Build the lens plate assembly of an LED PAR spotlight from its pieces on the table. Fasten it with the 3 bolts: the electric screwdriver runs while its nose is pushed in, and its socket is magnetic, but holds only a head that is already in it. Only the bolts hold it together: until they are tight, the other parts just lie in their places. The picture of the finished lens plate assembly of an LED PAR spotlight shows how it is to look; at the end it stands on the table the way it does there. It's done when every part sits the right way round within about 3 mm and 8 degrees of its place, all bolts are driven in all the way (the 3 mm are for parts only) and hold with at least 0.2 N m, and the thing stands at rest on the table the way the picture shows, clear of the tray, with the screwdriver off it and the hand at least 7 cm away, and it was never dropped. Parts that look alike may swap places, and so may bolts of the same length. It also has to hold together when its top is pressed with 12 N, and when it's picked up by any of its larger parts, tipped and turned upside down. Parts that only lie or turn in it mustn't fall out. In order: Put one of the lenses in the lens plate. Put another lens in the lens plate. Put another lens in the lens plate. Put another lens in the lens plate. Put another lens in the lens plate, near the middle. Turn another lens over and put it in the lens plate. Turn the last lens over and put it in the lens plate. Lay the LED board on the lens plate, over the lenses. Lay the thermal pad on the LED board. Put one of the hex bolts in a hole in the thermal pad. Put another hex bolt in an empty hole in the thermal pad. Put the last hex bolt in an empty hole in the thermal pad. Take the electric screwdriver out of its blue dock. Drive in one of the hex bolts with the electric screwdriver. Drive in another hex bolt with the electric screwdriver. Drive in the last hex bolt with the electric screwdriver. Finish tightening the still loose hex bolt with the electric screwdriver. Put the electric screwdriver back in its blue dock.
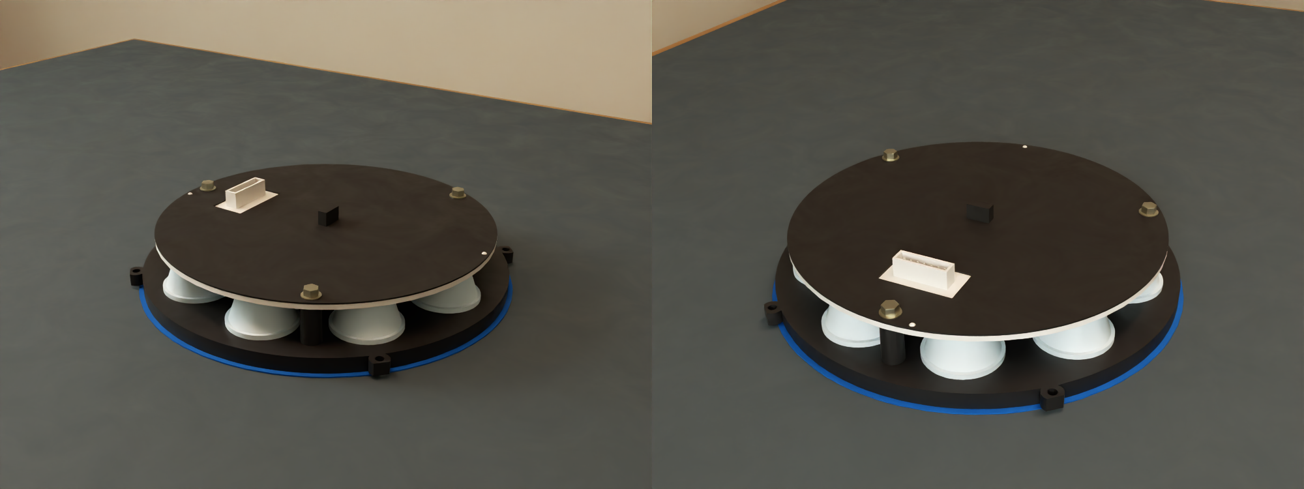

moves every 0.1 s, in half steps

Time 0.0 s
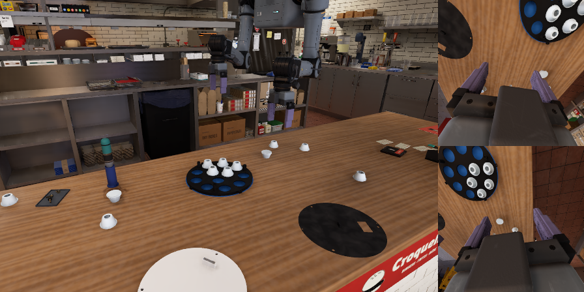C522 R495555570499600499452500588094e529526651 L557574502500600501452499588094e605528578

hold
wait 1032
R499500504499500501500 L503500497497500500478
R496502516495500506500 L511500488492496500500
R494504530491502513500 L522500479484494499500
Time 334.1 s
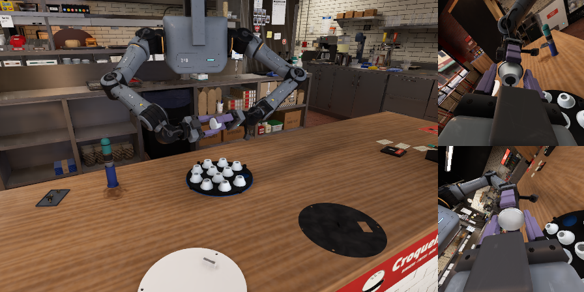C522 R493577511583499555540570441054e388541528 L491578510417500444460570559055e596544600

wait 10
R500500500500500500518
hold
hold
hold
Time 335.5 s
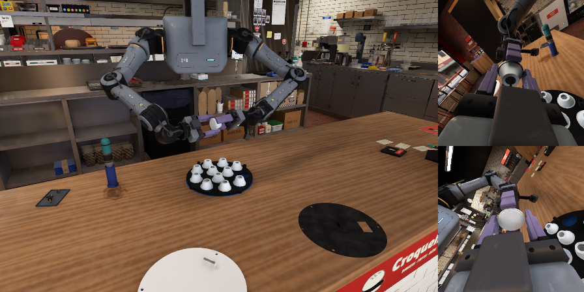C522 R493577511583499555540570441066e388541528 L491578510417500444460570559054e596544600

hold
hold
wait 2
R491500495 L507500504
R477502484 L523502516
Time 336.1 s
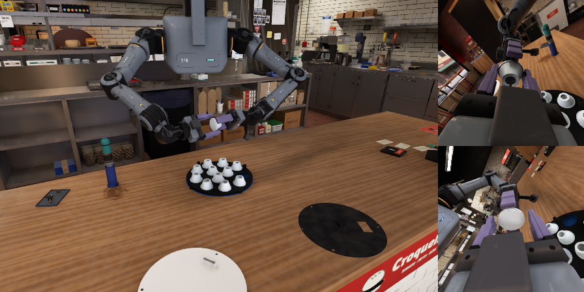C522 R493577511583499555540570441072e388541528 L492578511417500444460570559054e596544600

R456504474499500501500 L535508521504498496500
R437508465497502506500 L536518517514494488500
R432512465495504514500 L529528507522490485500
R441518476491506524500 L521532498526490483500e516472501
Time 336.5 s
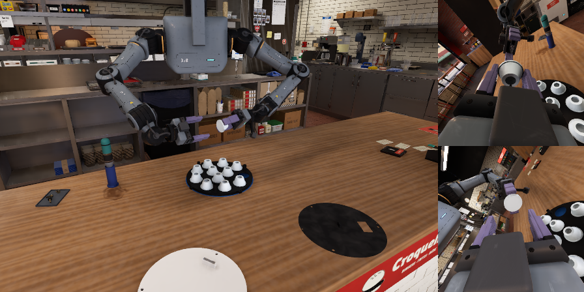C522 R481579504584504554535571439072e383535526 L499582514420512441463567564054e601539605

R453522489489508530500e445474510 L518534495527490479500
R457524493487510532500 L521534495529488477500
R456526495486510533500 L518536498529488480500
R453528495486510533500 L518534498527488479500
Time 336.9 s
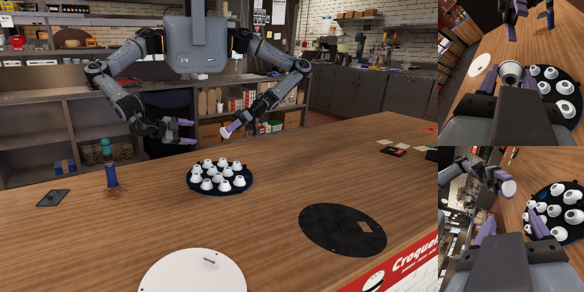C522 R471584502584529546514570430072e371531529 L503590513429536439466558574054e603534604

R452528494489510533500 L520534496527488479500
R452528494489510533500 L518532498527490479500
R454526494486508533500 L518532498529490480500
R453524492486508533500 L520532496530488479500
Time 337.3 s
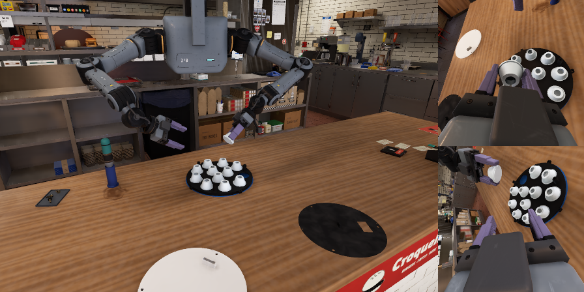C522 R461590501578551538494565425072e363526532 L507596513440556443468548581054e602532599

R453524492487510532500 L521534498529488477500
R452526494487510532500 L521532500527490479500
R450526495487510535500 L523532502527490479500
R452526494487510535500 L524530500527488479500
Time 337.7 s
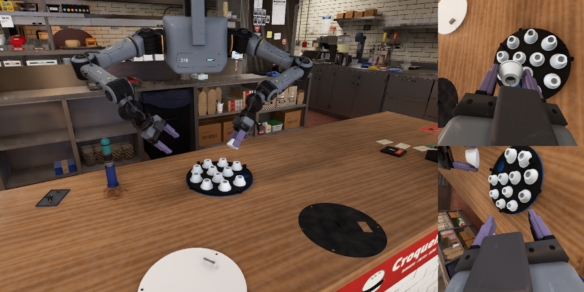C522 R451595500565572526473553420072e358522535 L511603513454575453467535588054e599530591

R450524492486510533500 L523530499527488479500
R449524494487508532500 L521530500530488479500
R450524495489508533500e496482499 L520530502530488479500
R450524495487510535500 L521530500527490479500
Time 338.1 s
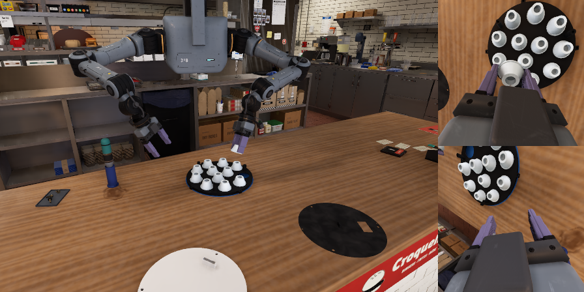C522 R439602498543589513454534418072e356519535 L517611513473591469462519591054e593530579

R447522495486510533500 L521530503527490479500
R447522495486510533500 L520530505530488479500
R449520494487510532500 L516528506530488479500
R453518492490508529500 L514526505527490479500e444490443
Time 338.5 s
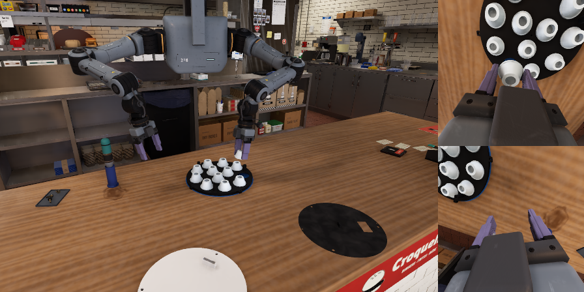C522 R427607497521598501442513419072e355518535 L521617514490599488457506590054e582530567

R462514495491506524500 L514532505522492482500e449484449
R473510497492504517500 L516542501514494488500
R483506498496504510500 L513548501508496494500
R494502500499502504500 L504544501e484512496
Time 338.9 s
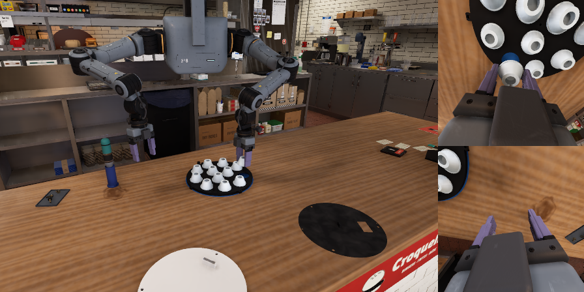C522 R421609496507600495438500421072e356518534 L524626514499600501452499588054e574530560

L501528499
R500500500 L500510497
hold
L500500500
